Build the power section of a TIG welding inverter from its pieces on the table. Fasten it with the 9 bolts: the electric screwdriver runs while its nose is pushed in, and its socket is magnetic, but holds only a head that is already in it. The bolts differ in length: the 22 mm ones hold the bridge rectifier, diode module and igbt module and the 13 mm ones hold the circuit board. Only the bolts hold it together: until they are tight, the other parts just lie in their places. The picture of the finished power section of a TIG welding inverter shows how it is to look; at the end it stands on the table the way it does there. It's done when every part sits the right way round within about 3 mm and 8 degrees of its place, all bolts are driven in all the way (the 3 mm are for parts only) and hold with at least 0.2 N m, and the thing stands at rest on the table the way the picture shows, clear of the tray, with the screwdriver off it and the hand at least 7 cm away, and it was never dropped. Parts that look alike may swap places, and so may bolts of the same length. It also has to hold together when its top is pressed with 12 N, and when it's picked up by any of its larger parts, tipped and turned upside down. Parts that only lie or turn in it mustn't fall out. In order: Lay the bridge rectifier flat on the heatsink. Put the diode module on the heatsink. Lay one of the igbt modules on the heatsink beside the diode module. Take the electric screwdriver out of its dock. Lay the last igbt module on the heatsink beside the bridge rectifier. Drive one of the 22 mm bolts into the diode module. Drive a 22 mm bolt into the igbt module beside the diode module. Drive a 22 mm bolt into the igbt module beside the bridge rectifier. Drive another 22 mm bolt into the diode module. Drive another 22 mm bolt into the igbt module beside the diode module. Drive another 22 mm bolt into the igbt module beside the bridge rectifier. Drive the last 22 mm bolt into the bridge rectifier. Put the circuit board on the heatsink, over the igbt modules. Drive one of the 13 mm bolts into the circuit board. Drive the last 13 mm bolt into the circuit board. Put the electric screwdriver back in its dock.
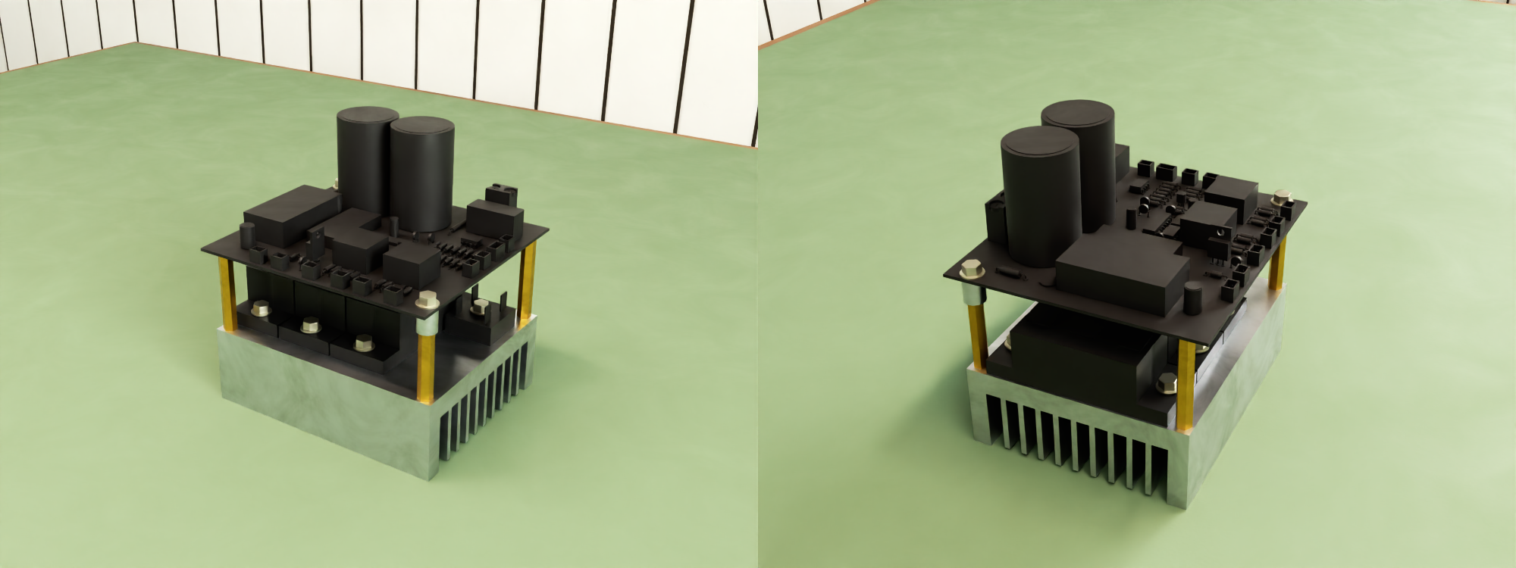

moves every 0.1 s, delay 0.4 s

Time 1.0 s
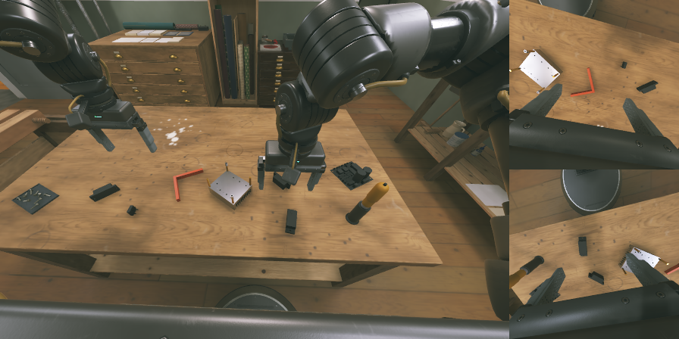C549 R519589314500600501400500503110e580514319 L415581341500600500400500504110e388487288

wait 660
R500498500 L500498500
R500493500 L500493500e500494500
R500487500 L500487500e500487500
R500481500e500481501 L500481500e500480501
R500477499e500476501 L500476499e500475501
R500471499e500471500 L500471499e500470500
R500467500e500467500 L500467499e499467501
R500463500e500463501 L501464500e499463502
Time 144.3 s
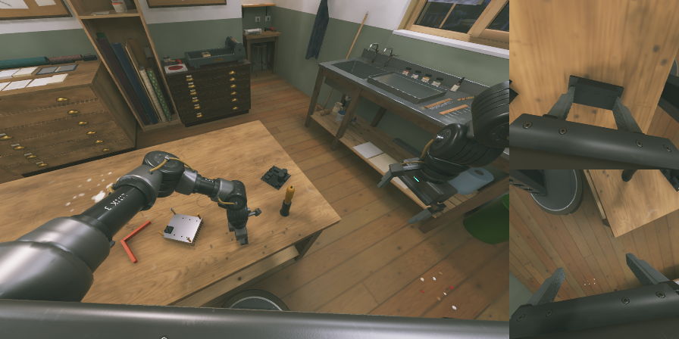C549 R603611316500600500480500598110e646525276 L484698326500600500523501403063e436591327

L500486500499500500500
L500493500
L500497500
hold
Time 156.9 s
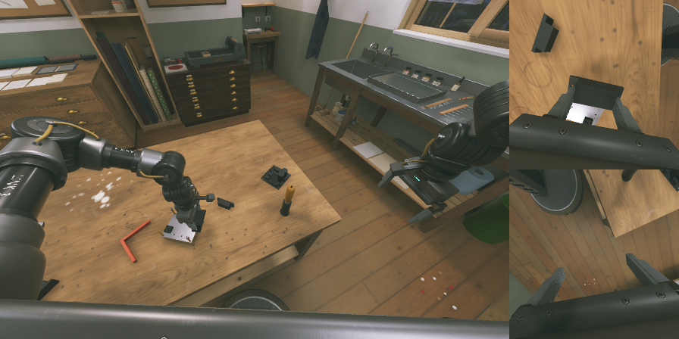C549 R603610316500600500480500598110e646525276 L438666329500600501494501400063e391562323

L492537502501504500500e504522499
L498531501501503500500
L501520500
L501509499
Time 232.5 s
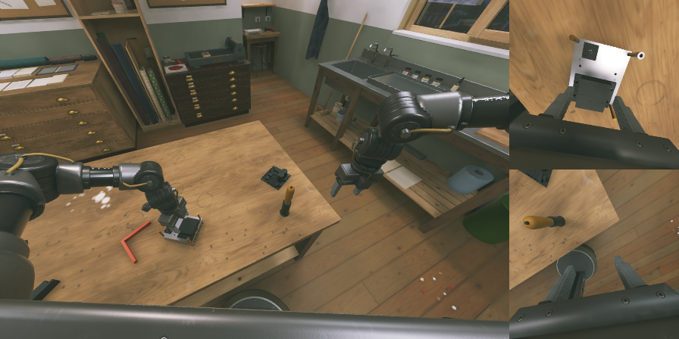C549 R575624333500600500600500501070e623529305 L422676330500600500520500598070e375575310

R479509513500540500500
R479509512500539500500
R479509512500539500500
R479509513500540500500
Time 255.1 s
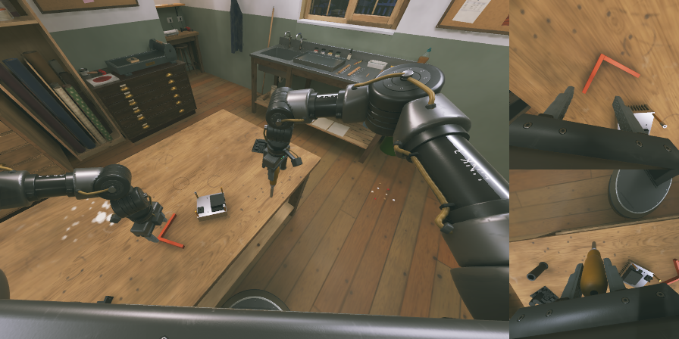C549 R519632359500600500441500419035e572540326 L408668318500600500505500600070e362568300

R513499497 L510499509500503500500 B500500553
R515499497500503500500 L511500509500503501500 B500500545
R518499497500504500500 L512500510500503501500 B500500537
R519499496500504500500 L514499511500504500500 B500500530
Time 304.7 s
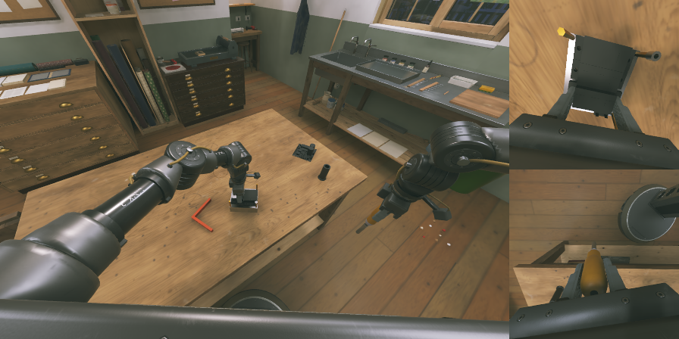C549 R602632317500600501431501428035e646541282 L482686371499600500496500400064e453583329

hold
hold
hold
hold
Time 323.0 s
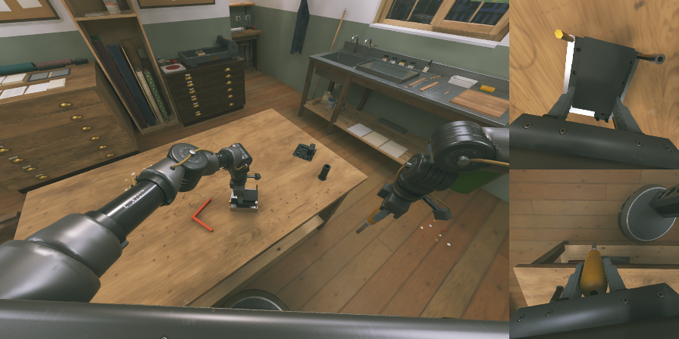C549 R602632317500600501431501428035e646541282 L483688371500600500495500400063e454585327

hold
hold
hold
hold
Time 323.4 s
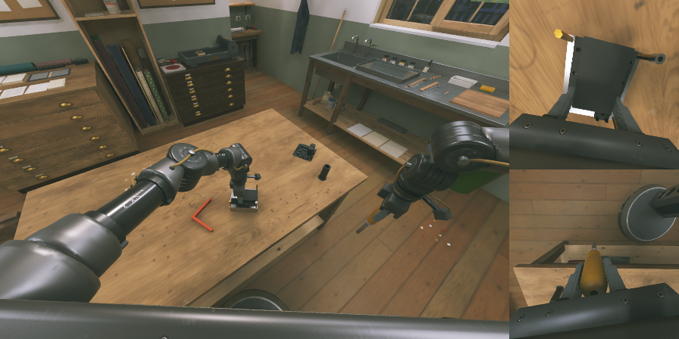C549 R602632317500600501431501428035e646541282 L483688371500600501495501400063e454585327

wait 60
L500499500
hold
hold
hold
L500500499
hold
hold
hold
hold
hold
hold
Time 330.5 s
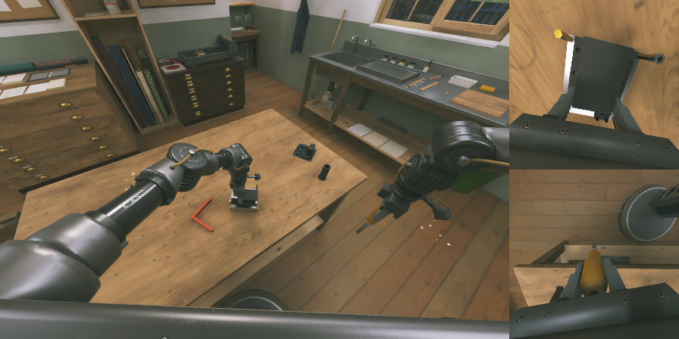C549 R602632317500600501431501428035e646541282 L483688371500600500495500400063e454585327

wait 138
L500499500
L501498500
hold
L501497500
L501499500
L500501500
L500502499
L500502499
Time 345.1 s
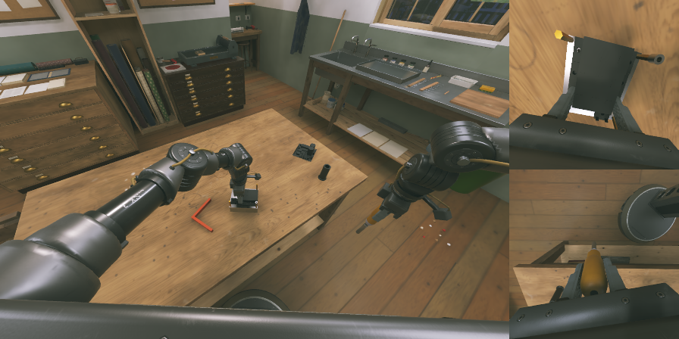C549 R602632317500600501431501428035e646541282 L483687371500600500495500400063e454584327

hold
hold
hold
hold
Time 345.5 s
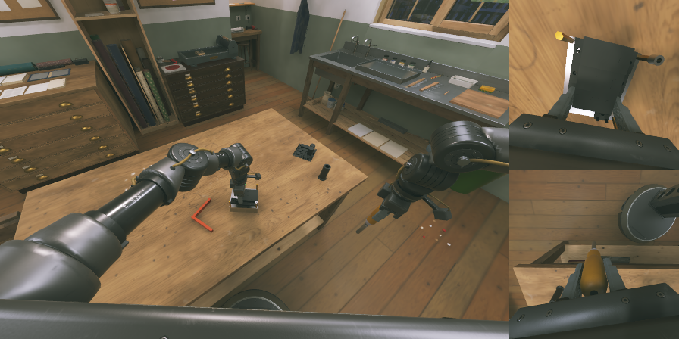C549 R602632317500600501431501428035e646541282 L483688371500600501495501400063e454584327

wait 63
L500501499
L500500499
L500499499
L501498499
hold
L500500500
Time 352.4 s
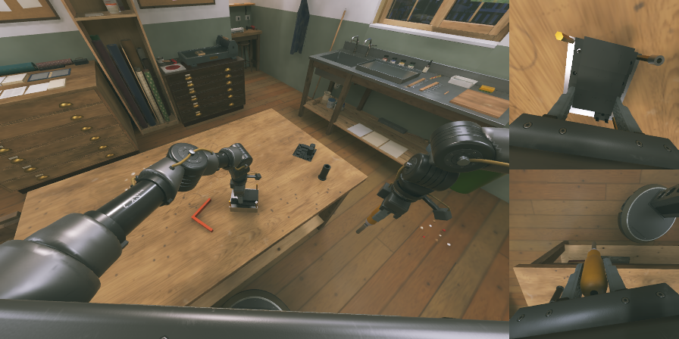C549 R602632317500600501431501428035e646541282 L484688371500600501495501400063e454584328

L500501500
hold
L501501499
hold
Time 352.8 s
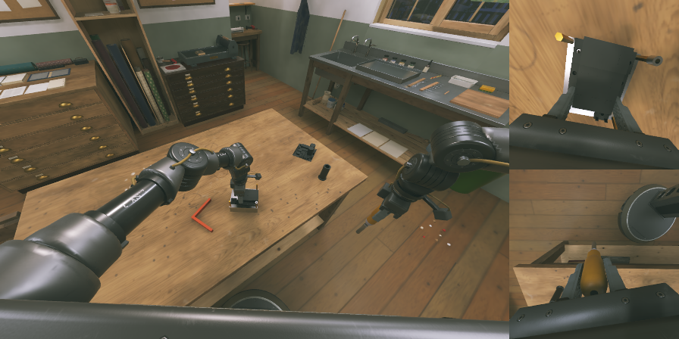C549 R602632317500600501431501428035e646541282 L484687370500600500495500400063e454584327

hold
hold
hold
hold
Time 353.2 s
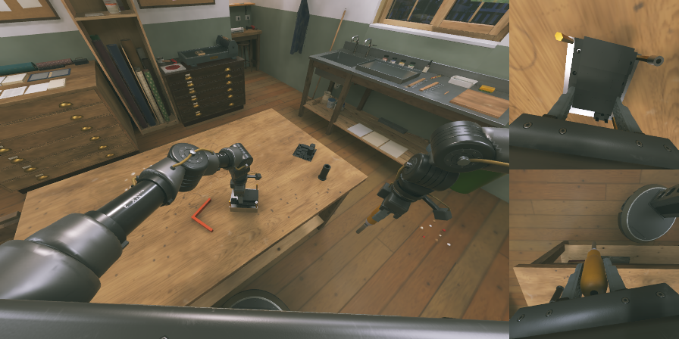C549 R602632317500600501431501428035e646541282 L484688371500600501495501400063e454584327

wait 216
L500500499499501499500
hold
L500500500500500498500
L500500500500500498500
L500500500500500498500
L500499500500500498500
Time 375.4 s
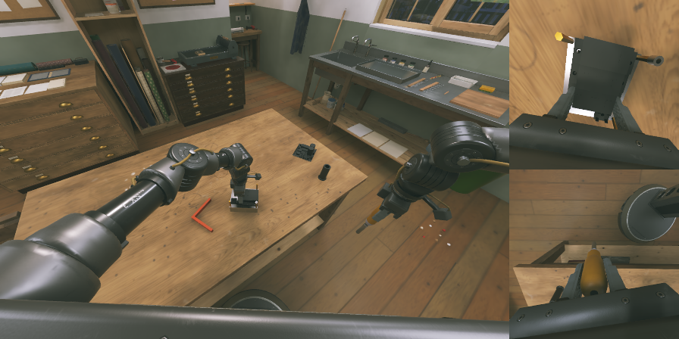C549 R602632317500600501431501428035e646541282 L484688371500600501495501400063e454584327

L499499500500500498500
L499499500500500498500
L499499500500500498500
hold
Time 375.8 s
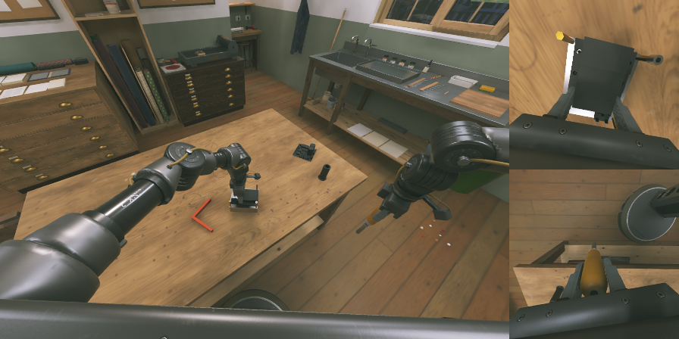C549 R602632317500600501431501428035e646541282 L484688371502600501495501400063e452584328

L499499499500500498500
hold
L499499499500500498500
L499499500501500498500
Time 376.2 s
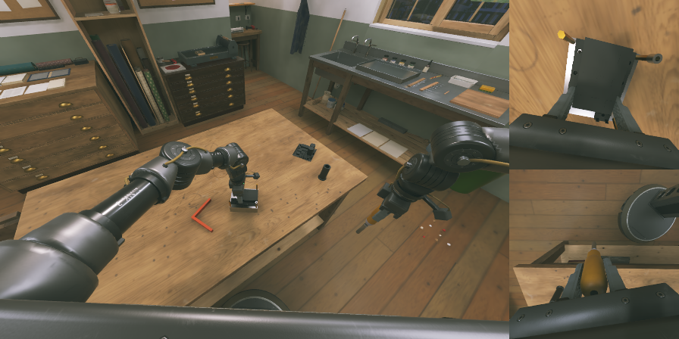C549 R602632317500600501431501428035e646541282 L483687371505600501495501400063e449584328

hold
L498499500500499498500
hold
L499499500500500499500
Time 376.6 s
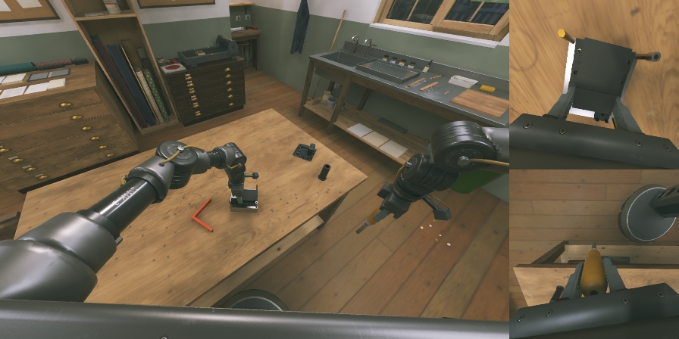C549 R602632317500600501431501428035e646541282 L483687371507600501495501400063e447584329

L501499500
hold
hold
hold
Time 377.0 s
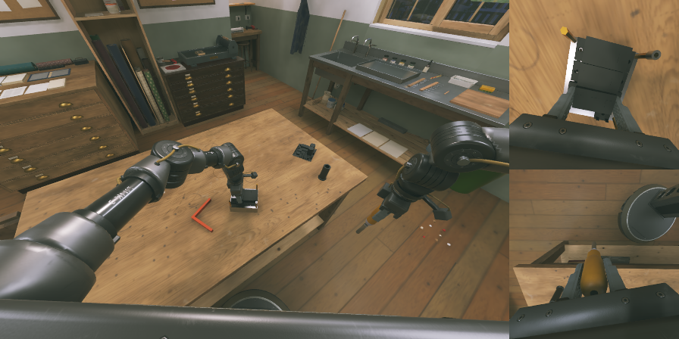C549 R602632317500600501431501428035e646541282 L483687371509600501496501400063e444583329

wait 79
L499500499
hold
L499501499
L499501499
L498501498
L498501499
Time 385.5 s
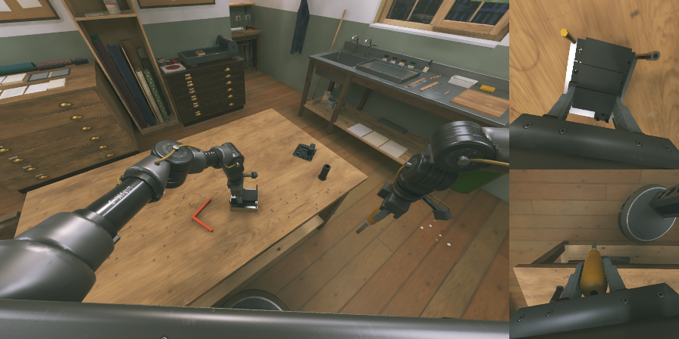C549 R602632317500600501431501428035e646541282 L483687371509600501496502400063e444583329

L499501499
L500502499
hold
L501502499
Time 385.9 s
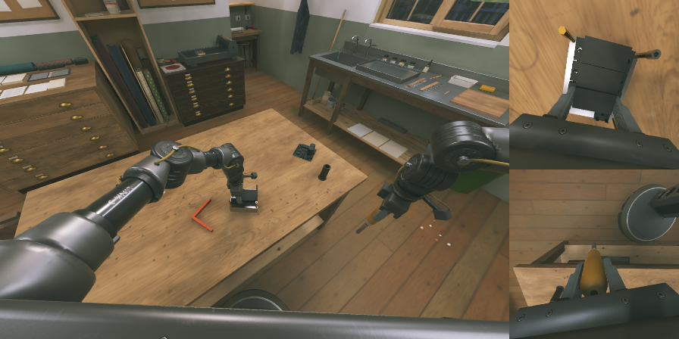C549 R602632317500600501431501428035e646541282 L483687370509600501496502400063e444584329

L500503500
hold
hold
hold
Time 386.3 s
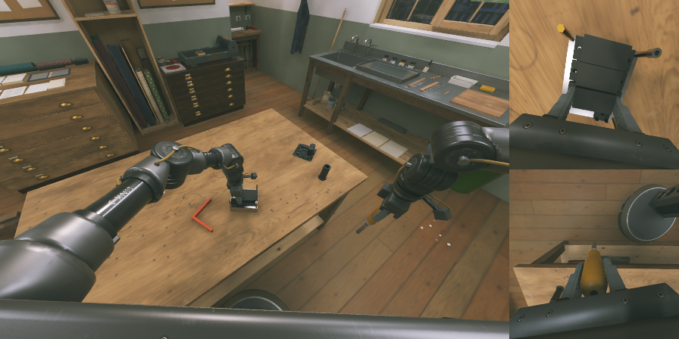C549 R602632317500600501431501428035e646541282 L482688370509600501495502400063e444584329

hold
hold
hold
hold
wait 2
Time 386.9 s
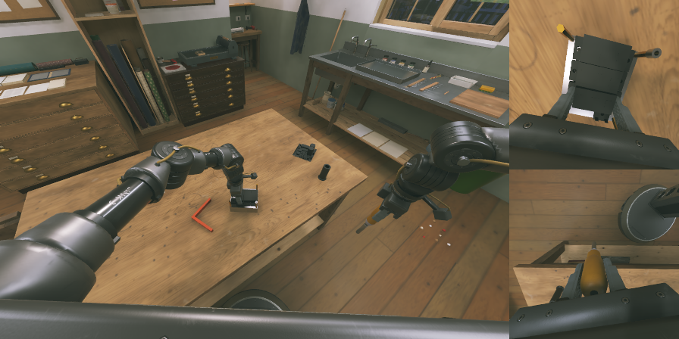C549 R602632317500600501431501428035e646541282 L482688370509600501496501400063e444584329

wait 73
L500502500
hold
L500501500
L501500501
hold
hold
L499501500
L499501500
hold
hold
hold
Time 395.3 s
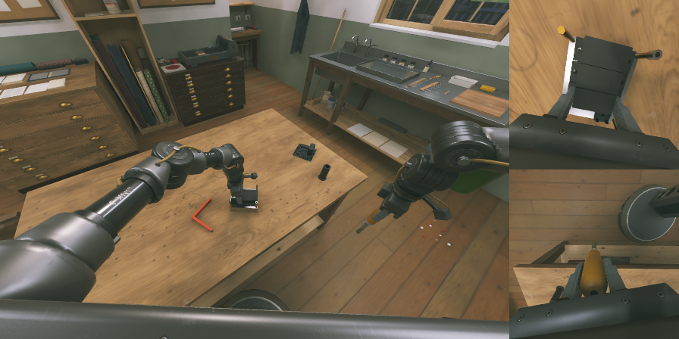C549 R602632317500600501431501428035e646541282 L483688370509600501496502400063e444584329

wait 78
L500501500500500500514
L500501500500500500507
hold
hold
hold
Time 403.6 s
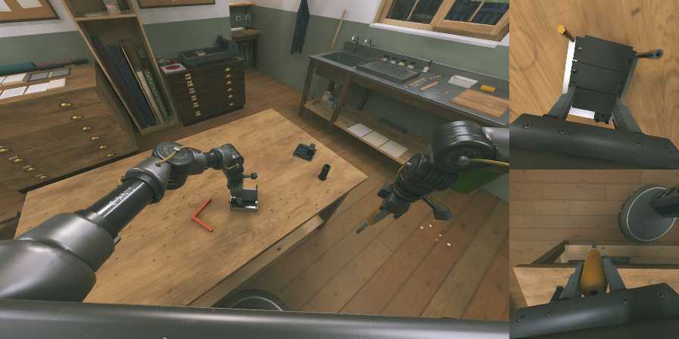C549 R602632317500600501431501428035e646541282 L483688371510600501495502400063e445584329

L500499500
L500497499
L500492499
L499487500500500502500
L499481500500500504500
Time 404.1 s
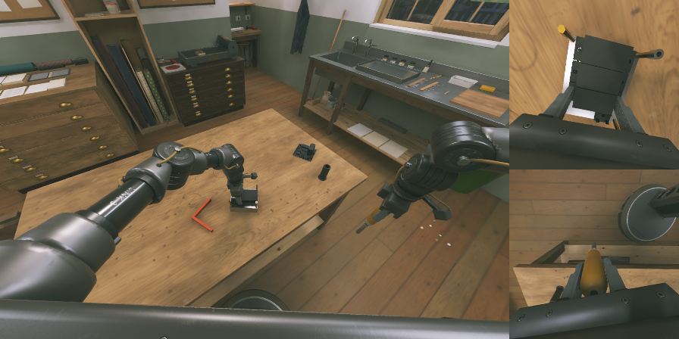C549 R602632317500600501431501428035e646541282 L483688371510600501495501400070e445584329

L500474498500500505500
L499469498500500505500
L497468499499500505500
L497473500
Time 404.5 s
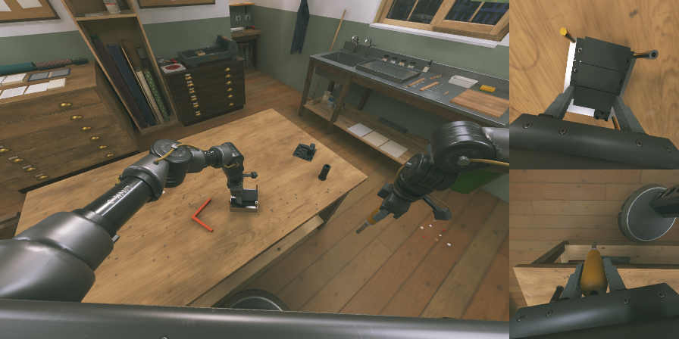C549 R602632317500600501431501428035e646541282 L483686370509600501496501400070e444582330

L499479500
L500487500
hold
hold
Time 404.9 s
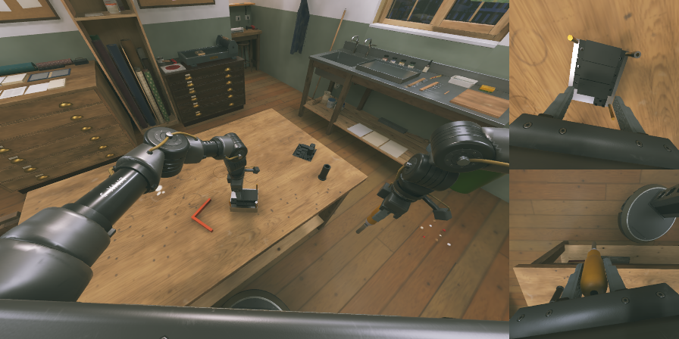C549 R602632317500600501431501428035e646541282 L482674370502600501495501400070e443574332

L500500500
hold
hold
hold
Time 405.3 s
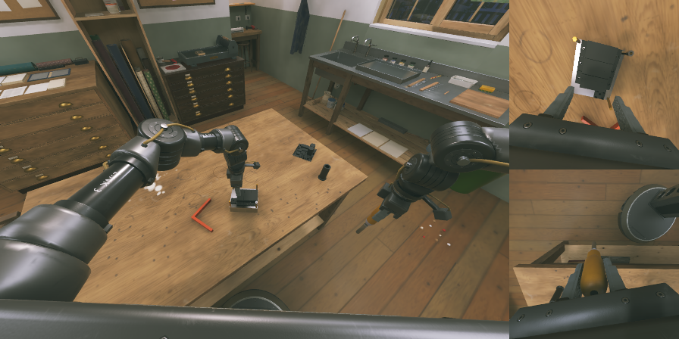C549 R602632317500600501431501428035e646541282 L482669370501600500495500400070e443570333

B500500502
R497499502500499500500 L495500499500499501500 B500500512
R490499509500497500500 L485500498500497501500 B500500528
R479498519500495500500 L470500497500494500500 B500500545
R471498525500493499500 L461501495500493499500 B500500558
R470498524500493499500 L460501494500493499500 B500500566
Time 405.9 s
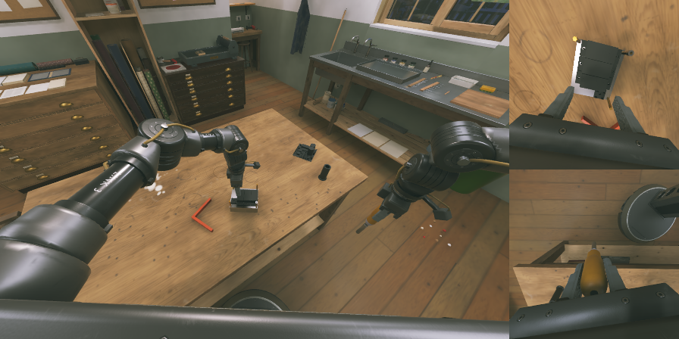C549 R602632317500600501431501428035e646541281 L482669370501600500495500400070e443570333

R477498517500495500500 L470500494500495499500 B500500567
R490498507 L485499495 B500500562
R502499498 L502498497 B500500554
R512499490501502500500 L515498500500502501500 B500500539
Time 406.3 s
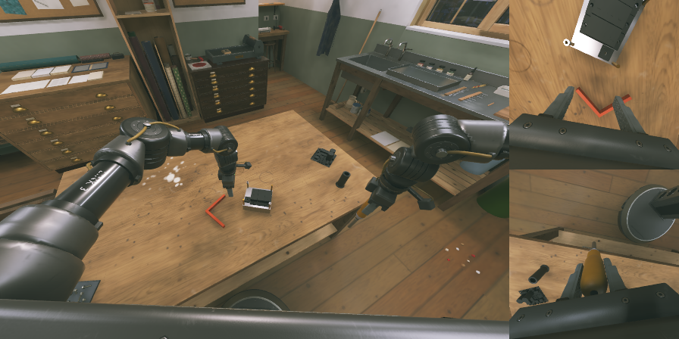C549 R595632324500600500437500423035e642540286 L471669368500600500503500400070e436569335

R520499484500504500500 L526499504500505501500 B500500522
R526500479500506500500 L534500506500507501500
R526500477500507500500 L536499506500507500500
R520499480500506500500 L530499503500505500500
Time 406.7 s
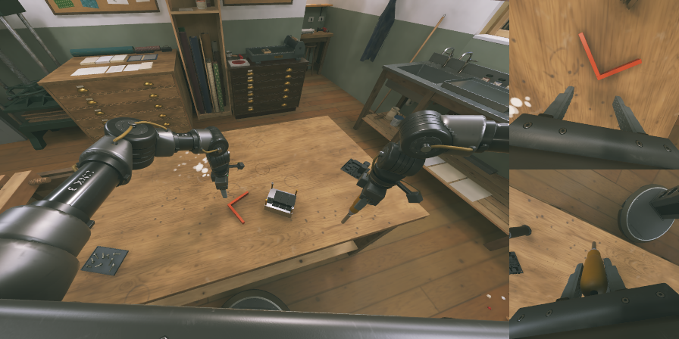C549 R592632327500600500439500421035e639539293 L467669368501600501506501400070e428569334

R511498487 L518499502500503500500
R503498494500501500500e503498493 L506500501
L500500502
hold
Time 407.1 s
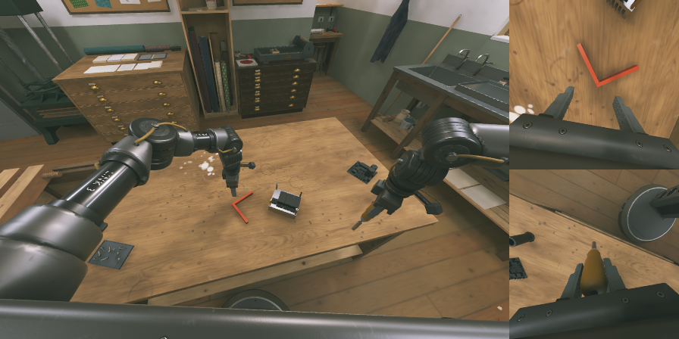C549 R600632319500600501433501426035e643541286 L479669370501600500498500400070e437569333

hold
hold
hold
hold
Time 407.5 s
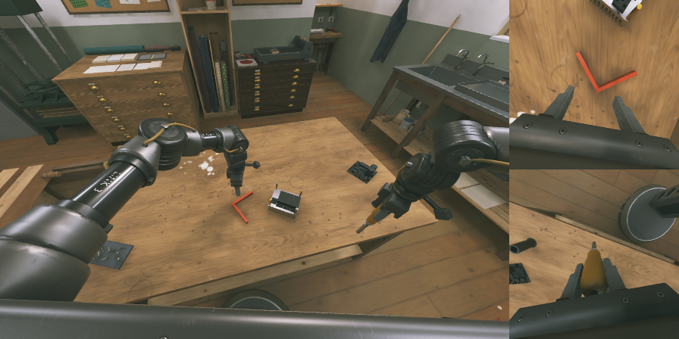C549 R602632317500600501431501427035e647540281 L482668370501600500496500400070e444569333

hold
hold
hold
hold
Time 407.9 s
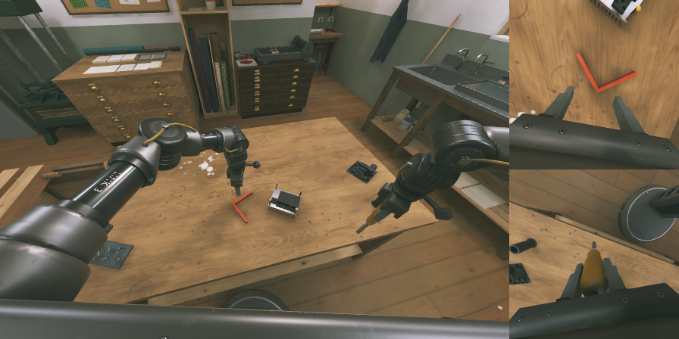C549 R602632317500600501431501427035e646540282 L482668370500600500496500400070e443569333

hold
hold
hold
hold
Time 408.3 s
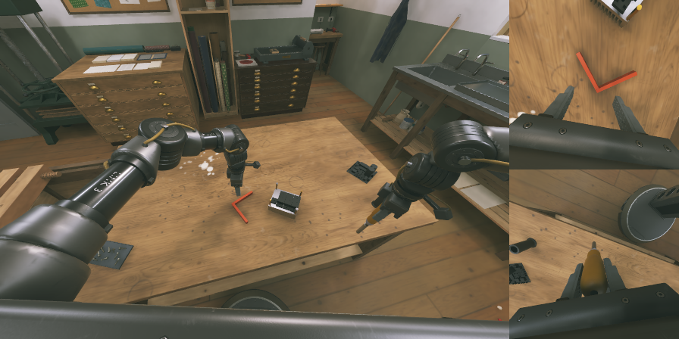C549 R602632317500600501431501427035e646540282 L482668370500600500496500400070e443569333

hold
hold
hold
hold
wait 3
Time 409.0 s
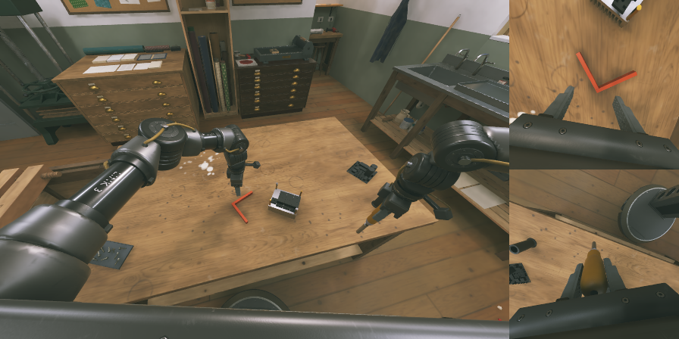C549 R602632317500600501431501427035e646540282 L482668370500600500496500400070e443569333

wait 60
R499498500 L499500499
R493497501 L495501497500499500500
R486495504 L488503493500497500500
R473491508 L477504486500493500500
R462486511 L467505480500490500500
R452483515 L458506476500488500500
R448482516e462482539 L453508474500487500500
R446482517 L451509472500486500500
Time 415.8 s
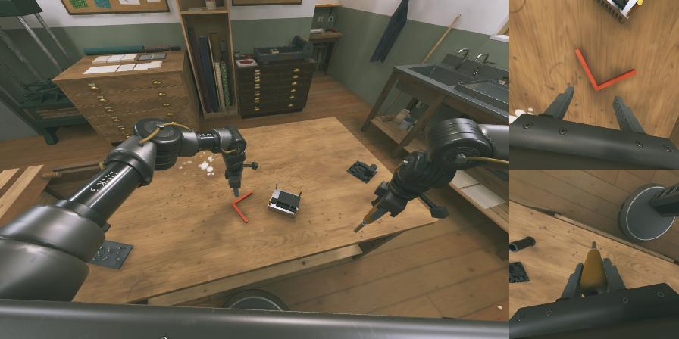C549 R599631318500600501431501427035e644540284 L479669369500600500499500400070e440570333

R448482516 L453509471499486499460
R447482516e455482531 L453509470499486499460
R447481517e451473526 L452509470500486500460
R451481516 L450509471500486500460
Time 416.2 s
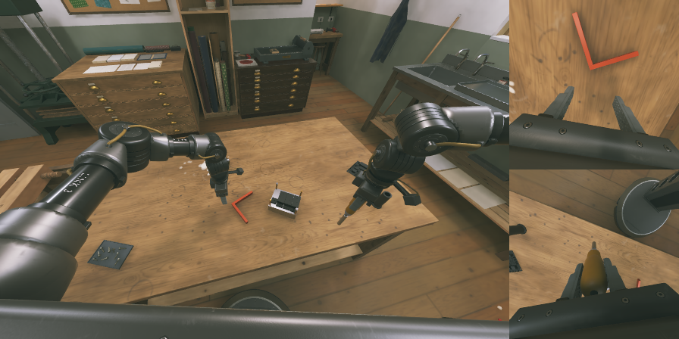C549 R581625324500600501431501427035e634534297 L463672359500600501515501401070e421571332

R456482515e459480516 L449509472499486500460
R467487510500501501500 L450509471499486500473
R479493507 L452509470500486500500
R491497503 L452509470500486500500
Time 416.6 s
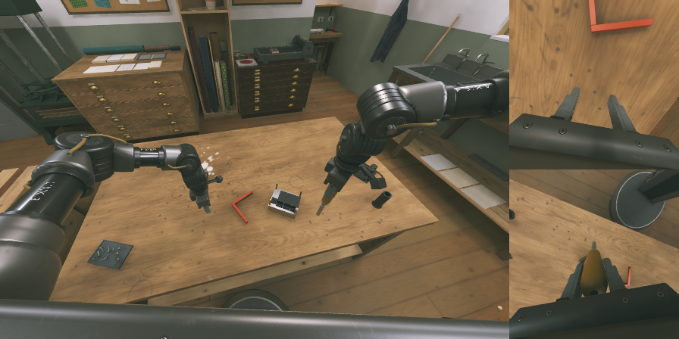C549 R560617331500600500431500427035e615526310 L444675348500600501534501406044e400573325

L452508471500486501500
L453509473500486501500
L454509473500486500500e468497467
L453509472500486500500
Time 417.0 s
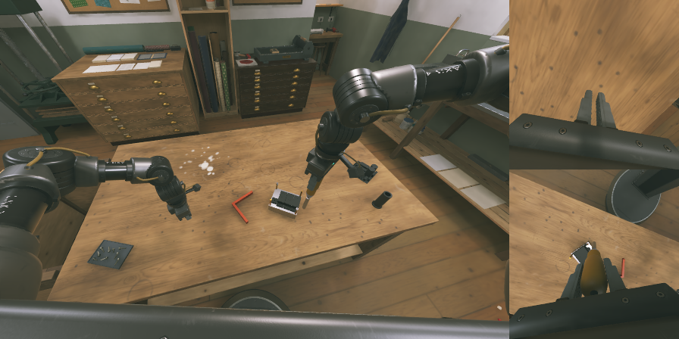C549 R548613335499600500431500428035e603521315 L425678337501600501552500414009e382575315

L452508471500486500500
L450508469500486500500
L449507469500486500500
L449507469500486500500
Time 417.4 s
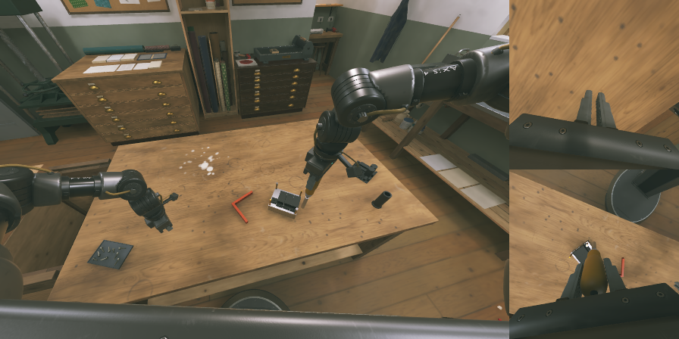C549 R548614335499600500431500428035e602521316 L406682326500600501567500426009e366575302

L451508471500486500500
L451509472500486500500
L452508474500486500500
L455507475500487500500
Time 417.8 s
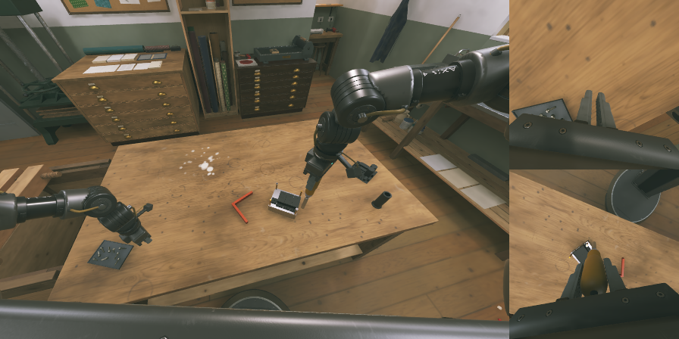C549 R548614335499600500431500428035e602521316 L386686314500600500580500440009e354573286

L460506476500488500500
L470504481500492500500
L481502489501495500500
L490501495
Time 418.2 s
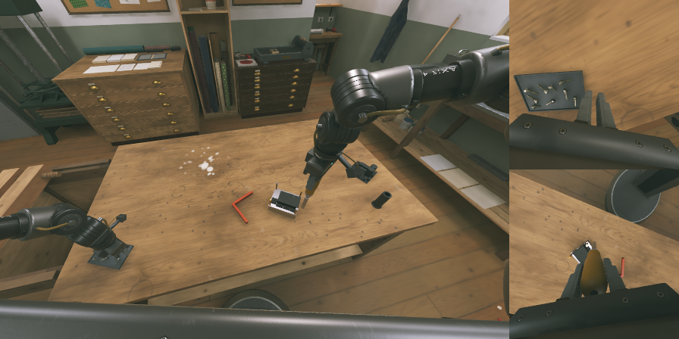C549 R548614335499600500431500428035e602521316 L367689303500600500590500457009e347571272

L497500498500499500500
hold
hold
L500500500
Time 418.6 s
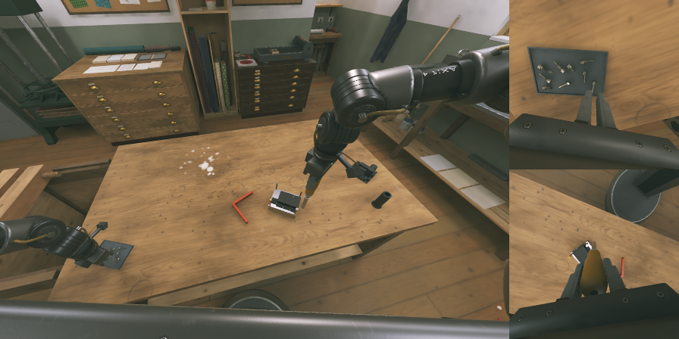C549 R548614335499600500431500428035e602521316 L356691297500600501594500467009e345569264

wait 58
L500500500
L500502500
L500504500
L500505500
L500505500500499500500
L501506500
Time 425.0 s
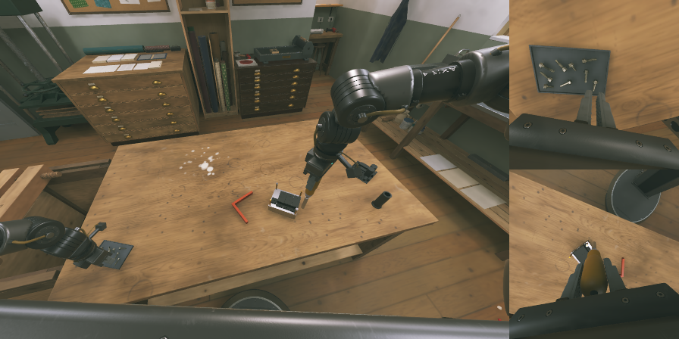C549 R548614335499600500431500428035e602521316 L355691297500600500594500467009e345569264

L501506500
L501506500
L500505500500499500500
L500505500
